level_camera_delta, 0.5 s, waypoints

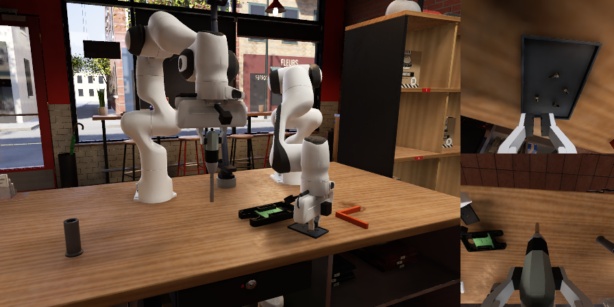R -51 121 854, -1 100 -1, -91 -2 -42, 33. L 273 416 954, 2 100 -2, 68 0 74, 9. Camera 451, 0 18 98, 100 0 0

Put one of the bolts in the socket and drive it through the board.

R500499500500500500467 L497518502500498500501
